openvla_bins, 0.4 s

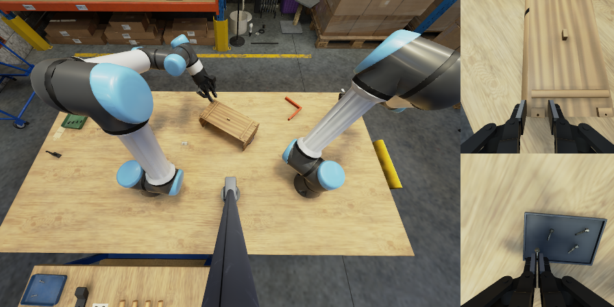R 705 -296 978, -4 39 92, 52 80 -31, 2. L -102 -325 866, 43 57 70, -55 78 -30, 30. Camera 839, 0 -38 -93

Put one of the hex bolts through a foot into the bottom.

81 120 110 150 91 98 0 144 116 109 132 123 132 90
